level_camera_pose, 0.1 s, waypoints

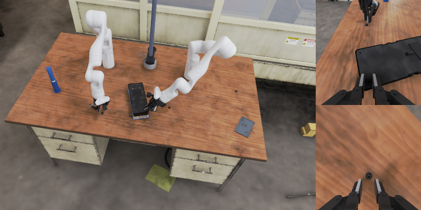R -308 1343 1004, 0 100 0, -85 0 -53, 26. L 6 1295 991, -65 76 4, 5 0 100, 15. Camera 2151, 4 79 62, 100 -5 0
R423836501500600500415500447026 L501824498435576504505500600015

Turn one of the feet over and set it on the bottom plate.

R423836501501600500415501447026 L501825497435576504505499600008
